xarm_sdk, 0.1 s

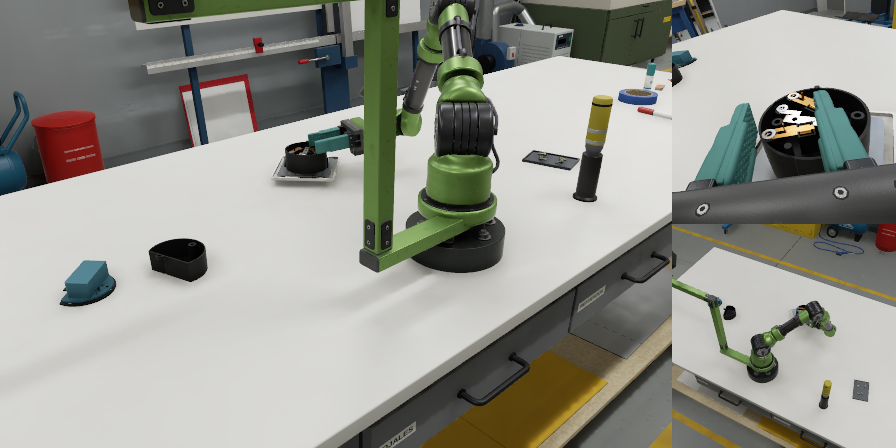R 425 -39 841, 38 92 -11, 92 -38 -3, 47. Camera -573 751 1269, 69 -58 -44, -65 -76 -2
arm.set_servo_cartesian([425.3, -38.6, 841.0, -166.3, -83.7, 54.0])
arm.set_gripper_position(428)

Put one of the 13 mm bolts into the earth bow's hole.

arm.set_servo_cartesian([425.7, -39.6, 843.0, -166.2, -83.7, 53.9])
arm.set_gripper_position(518)
